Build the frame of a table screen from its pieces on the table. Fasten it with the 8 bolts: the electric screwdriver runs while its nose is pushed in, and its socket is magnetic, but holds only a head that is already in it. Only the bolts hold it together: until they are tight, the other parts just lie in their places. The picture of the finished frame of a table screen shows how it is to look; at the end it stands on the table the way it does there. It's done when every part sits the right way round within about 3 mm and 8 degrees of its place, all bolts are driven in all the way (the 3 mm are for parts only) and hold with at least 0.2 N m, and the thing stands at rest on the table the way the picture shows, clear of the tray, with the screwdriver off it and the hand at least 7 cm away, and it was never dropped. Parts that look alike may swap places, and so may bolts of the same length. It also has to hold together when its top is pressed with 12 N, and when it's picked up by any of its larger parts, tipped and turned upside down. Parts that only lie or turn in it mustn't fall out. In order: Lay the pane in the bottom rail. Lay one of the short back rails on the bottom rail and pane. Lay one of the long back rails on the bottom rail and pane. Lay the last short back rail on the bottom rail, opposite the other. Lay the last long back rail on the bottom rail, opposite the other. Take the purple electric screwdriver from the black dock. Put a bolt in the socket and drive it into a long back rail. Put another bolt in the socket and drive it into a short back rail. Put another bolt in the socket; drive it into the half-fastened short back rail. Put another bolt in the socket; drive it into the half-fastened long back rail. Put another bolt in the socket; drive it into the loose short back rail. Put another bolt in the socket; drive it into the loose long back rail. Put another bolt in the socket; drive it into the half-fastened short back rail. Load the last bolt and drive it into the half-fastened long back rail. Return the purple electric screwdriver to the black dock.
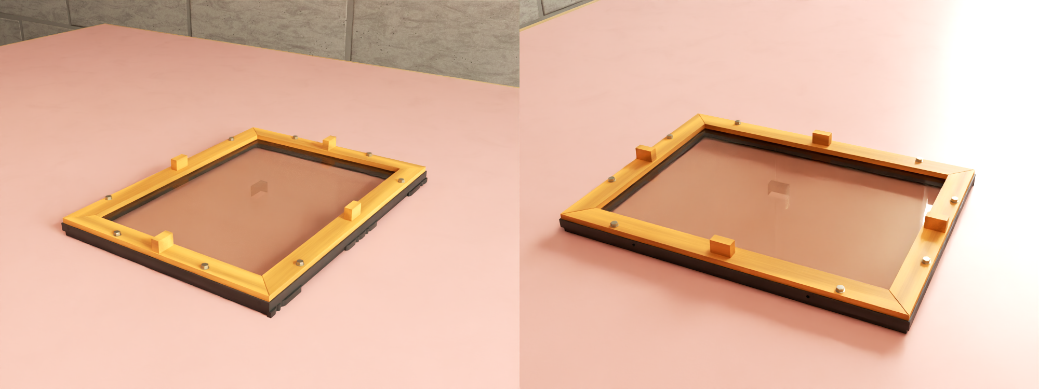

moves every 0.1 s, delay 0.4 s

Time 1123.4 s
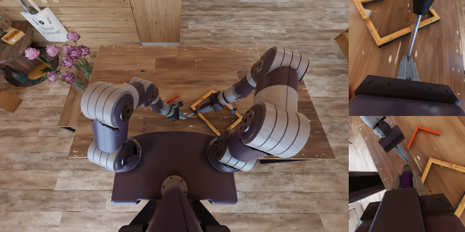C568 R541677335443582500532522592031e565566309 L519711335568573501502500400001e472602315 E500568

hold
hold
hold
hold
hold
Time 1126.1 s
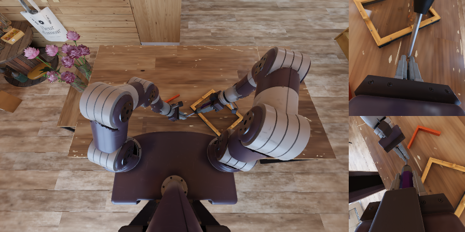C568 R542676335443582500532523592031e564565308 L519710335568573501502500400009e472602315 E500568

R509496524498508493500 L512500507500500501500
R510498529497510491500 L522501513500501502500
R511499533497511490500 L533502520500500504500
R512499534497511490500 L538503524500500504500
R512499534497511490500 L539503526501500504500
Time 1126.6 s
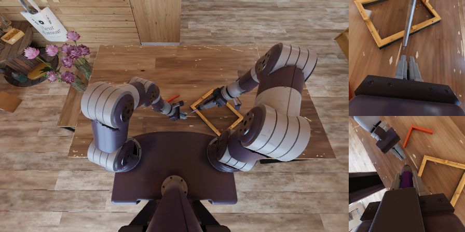C568 R546672341448586502540522589031e564562308 L520710336568573501502500400009e472602315 E500568

R511499533498512489500 L539503527501500504491
R510499533498512489500 L540503526501500504500
R510499532497512490500 L536504522501500504500
R510499531497511490500 L529507518501500503500
R510499531497511489500 L520510513501499502500
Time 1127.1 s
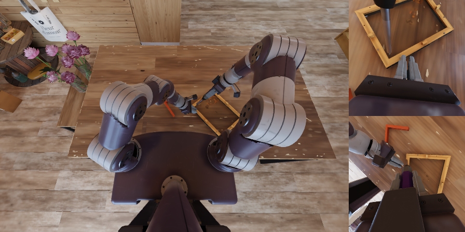C568 R552672358466594504560518578031e562562315 L539712348563578500500500400009e484605319 E500568

R510499532498511489500 L511512507
R509500529498511490500 L504511502
R508503525498509492500 L500509500500500500500
R506505518499507494500 L499507499
R503508510500504496500 L499504499
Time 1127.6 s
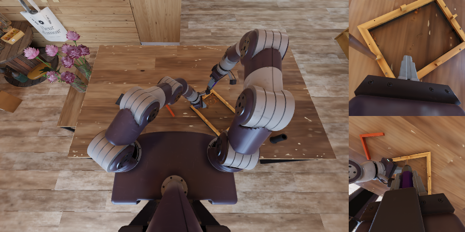C568 R558673376487599503578509562031e558566324 L555717358558582500500500400000e496613324 E500568

R501508503500502498500 L500501498
R500505500
R500502498 L499501498
hold
hold
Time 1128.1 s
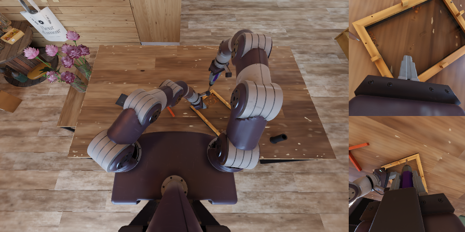C568 R562677386499600501586501551031e556574332 L555721358558582500500500400000e497619324 E500568

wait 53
R499499499
R499501499
R499503498
R499504498
R499505498
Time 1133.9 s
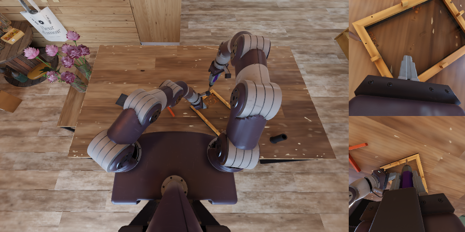C568 R562679386499600501586501551031e556576333 L556721358558582500500500400000e497619324 E500568

R499504498
R499502499
R499500499
R500499499
R500499499
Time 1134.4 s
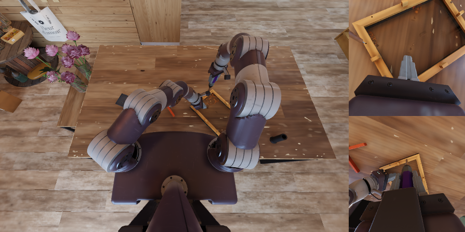C568 R562681386499600501586501551031e556577334 L556721358558582500500500400000e497619324 E500568

hold
hold
hold
hold
hold
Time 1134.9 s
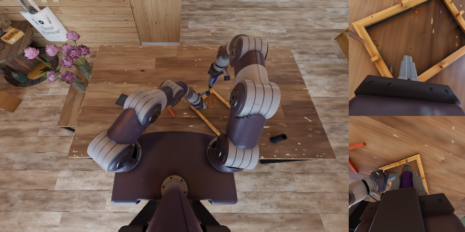C568 R562683386499600501586501551031e557578334 L556721358558582500500500400000e497619324 E500568

hold
R499498499
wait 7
R499499499
R499502499
R499503499
R499503499
R499502499
R499503499
R499503499
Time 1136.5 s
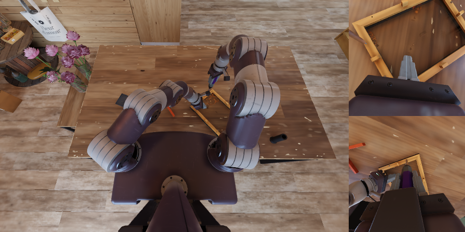C568 R562684386499600501586501551031e557579334 L556721358558582500500500400000e497619324 E500568

hold
hold
R499502498
hold
hold
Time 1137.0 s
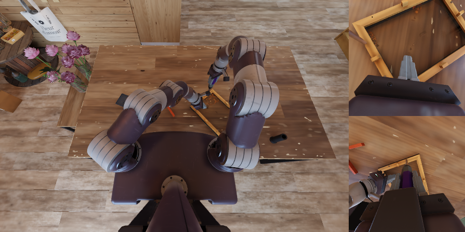C568 R562685387499600501586501551031e557580335 L556721359558582500500500400000e497619324 E500568

R499503499
hold
hold
hold
hold
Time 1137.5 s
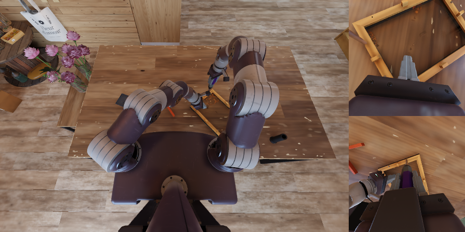C568 R562685386499600501586501551031e557580335 L556721359558582500500500400000e497619324 E500568

hold
hold
R499503498
hold
hold
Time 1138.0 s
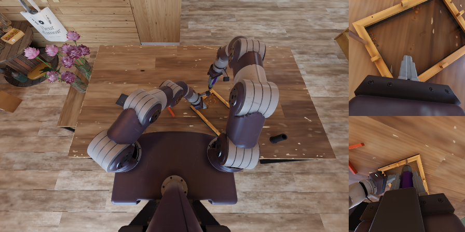C568 R562685387499600501586501551031e557580335 L556721359558582500500500400000e497619324 E500568

hold
hold
hold
R499503499
hold
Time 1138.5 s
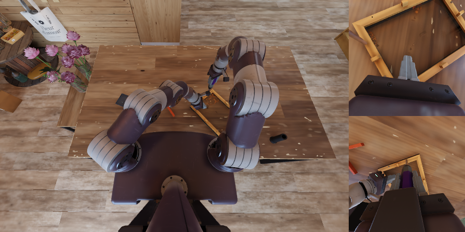C568 R562685387499600501586501551031e557580335 L556721359558582500500500400000e497619324 E500568

hold
hold
hold
R499503498
hold
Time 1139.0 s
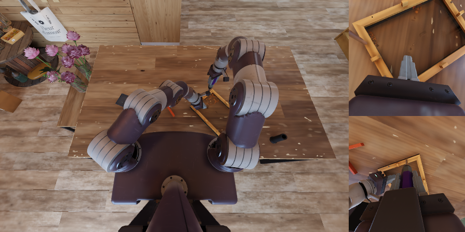C568 R562686387499600501586501551031e557581336 L556721359558582500500500400000e497619324 E500568

hold
hold
hold
hold
R499503498
